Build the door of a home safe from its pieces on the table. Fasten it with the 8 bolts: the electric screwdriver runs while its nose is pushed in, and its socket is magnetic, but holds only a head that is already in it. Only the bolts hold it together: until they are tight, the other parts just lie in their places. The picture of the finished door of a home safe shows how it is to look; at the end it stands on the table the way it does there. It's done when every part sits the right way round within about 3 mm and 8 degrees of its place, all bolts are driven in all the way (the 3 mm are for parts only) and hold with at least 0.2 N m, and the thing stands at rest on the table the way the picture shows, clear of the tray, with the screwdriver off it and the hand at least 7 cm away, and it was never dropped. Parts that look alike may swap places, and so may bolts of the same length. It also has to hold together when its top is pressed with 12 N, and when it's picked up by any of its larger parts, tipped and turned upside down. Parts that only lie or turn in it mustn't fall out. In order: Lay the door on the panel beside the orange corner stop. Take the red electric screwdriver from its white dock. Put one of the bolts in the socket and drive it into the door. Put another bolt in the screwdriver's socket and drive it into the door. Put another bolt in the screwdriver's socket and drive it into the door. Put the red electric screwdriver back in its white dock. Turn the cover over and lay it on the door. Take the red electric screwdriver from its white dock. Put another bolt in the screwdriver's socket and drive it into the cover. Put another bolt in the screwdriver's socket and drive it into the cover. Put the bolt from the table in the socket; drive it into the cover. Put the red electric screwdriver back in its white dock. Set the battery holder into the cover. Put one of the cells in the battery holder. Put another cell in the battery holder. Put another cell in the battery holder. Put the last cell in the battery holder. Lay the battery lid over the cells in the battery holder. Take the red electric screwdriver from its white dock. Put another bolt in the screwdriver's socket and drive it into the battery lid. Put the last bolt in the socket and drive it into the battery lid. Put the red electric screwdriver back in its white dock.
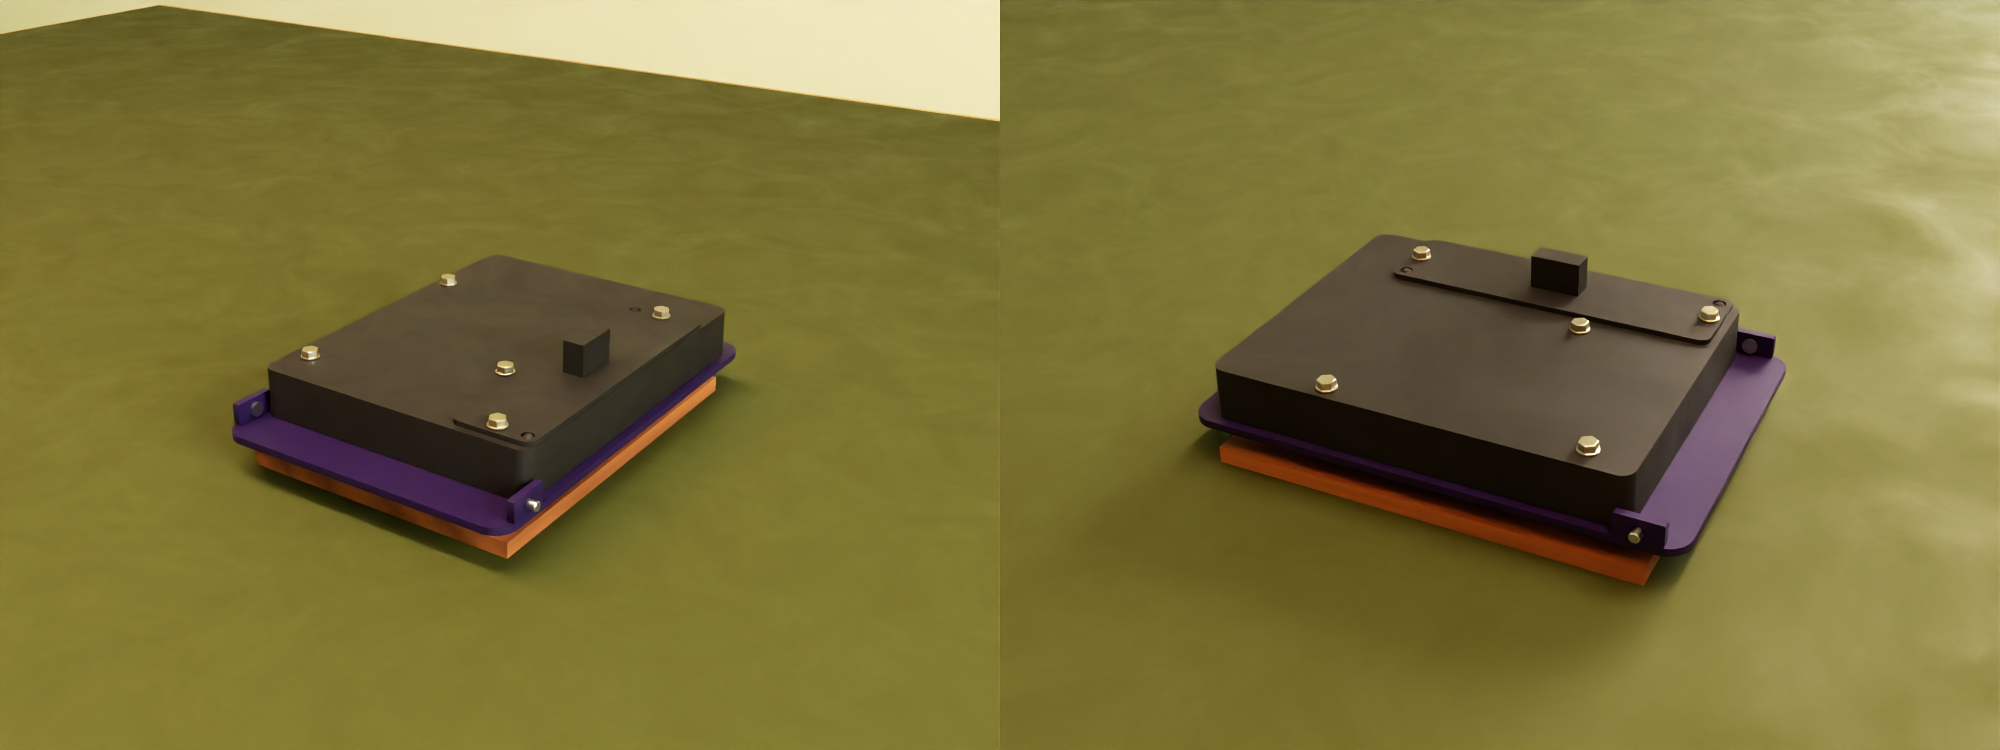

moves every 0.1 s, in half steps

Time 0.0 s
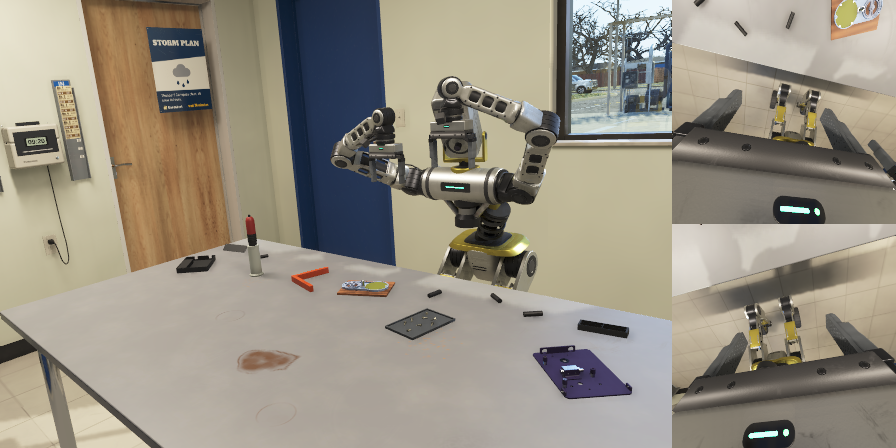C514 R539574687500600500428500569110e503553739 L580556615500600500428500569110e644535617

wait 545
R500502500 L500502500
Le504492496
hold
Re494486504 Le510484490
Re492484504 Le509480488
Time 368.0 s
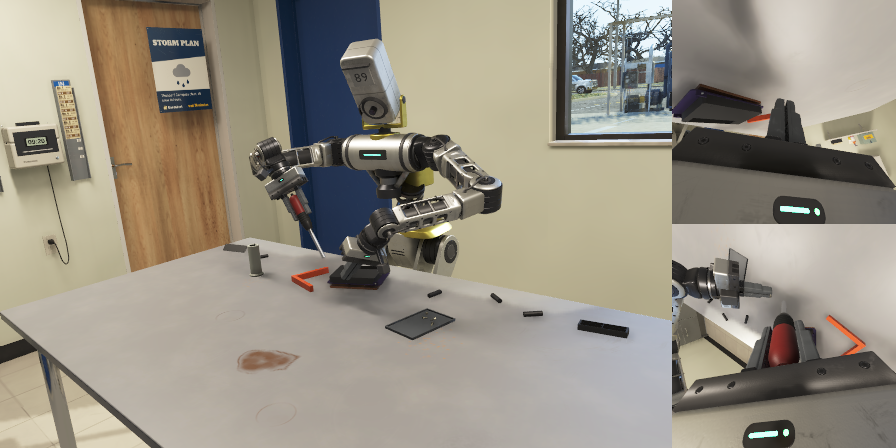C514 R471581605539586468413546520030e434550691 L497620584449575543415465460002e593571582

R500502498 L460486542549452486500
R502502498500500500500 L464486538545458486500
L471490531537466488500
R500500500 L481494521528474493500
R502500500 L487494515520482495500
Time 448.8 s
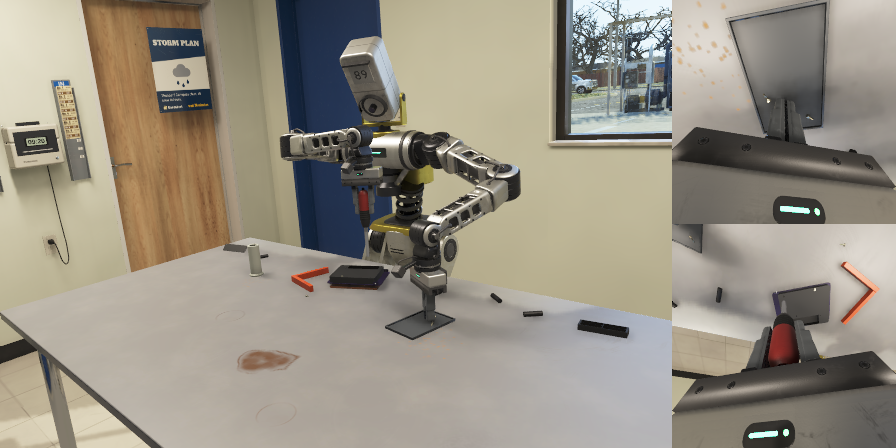C514 R515584613500600500404500529030e464536664 L548639547500600500474500596002e606564585

L500482500
L500486500
L500492500
hold
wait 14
L500502500
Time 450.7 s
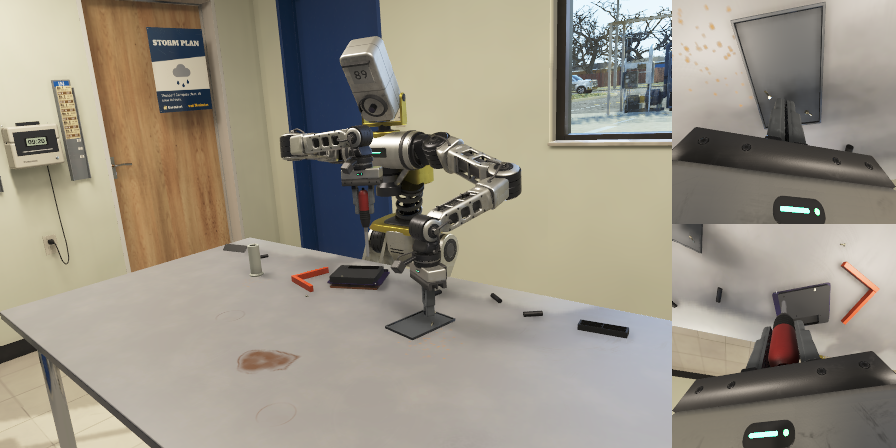C514 R515584613500600500404500529030e464536664 L548636547500600500474500596002e607563585

L500506500
L500512500
L500516500
L500516500
L500512500500500500515
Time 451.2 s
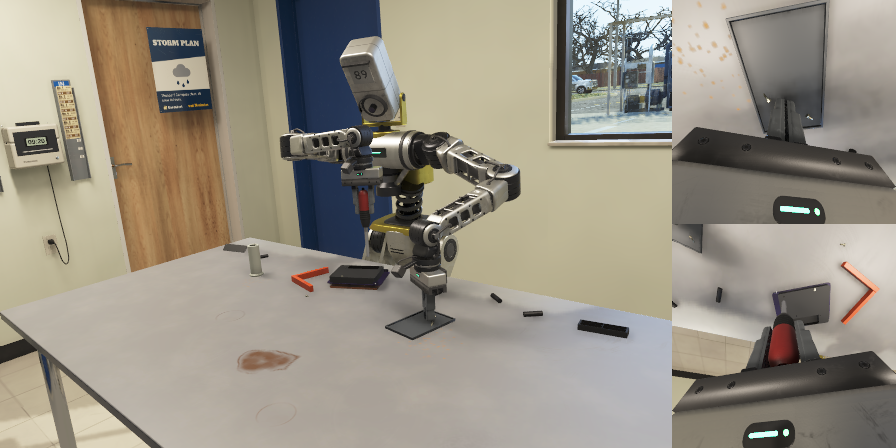C514 R515584613500600500404500529030e464536664 L548639547500600500474500596002e606565585

L500508500500500500510
hold
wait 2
L500498500
hold
L500492500
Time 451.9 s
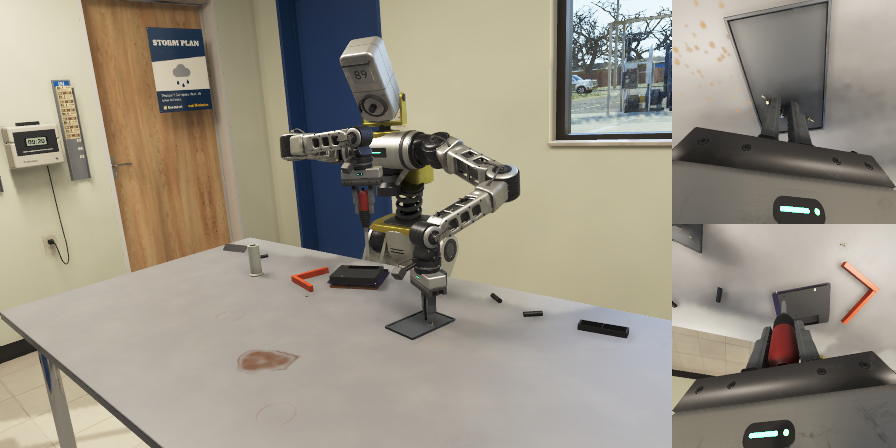C514 R515584613500600500404500529030e464536664 L548640547500600500474500596012e606565585

L500484500
L500482500
L500486500
L500492500
hold
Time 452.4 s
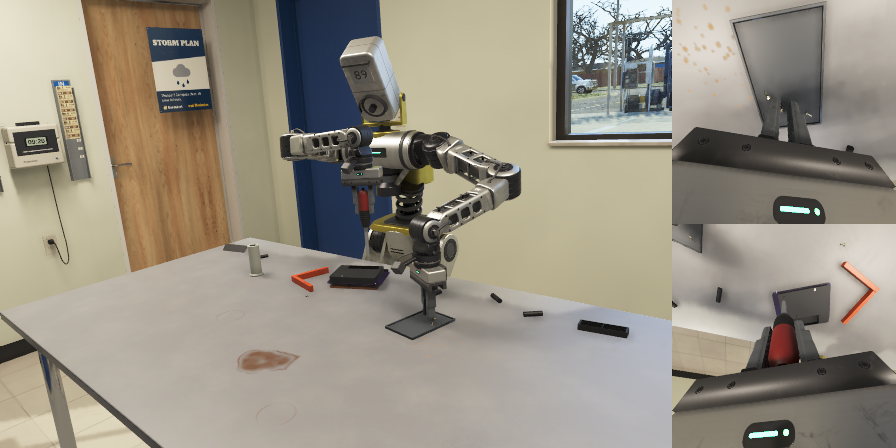C514 R515584613500600500404500529030e464536664 L548637547500600500474500596012e606564585

hold
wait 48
L500498500500500500504
L500490500
L500482502500498500500
L500482502
